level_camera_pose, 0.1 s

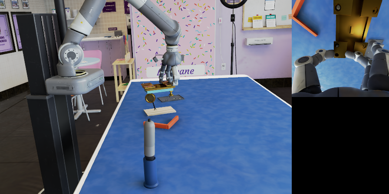R 116 347 1397, -4 100 3, -24 -4 97, 29, tips 0 -28 158, 30 95 176, 0 24 160, -30 95 176. Base. Camera 504, -2 28 96, 100 6 0
R529587599496600503476496597029t500500500i500500500m500500500r500500500 B500500500

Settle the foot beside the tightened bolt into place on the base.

R529588600495600504476495597014t500504499m500494498
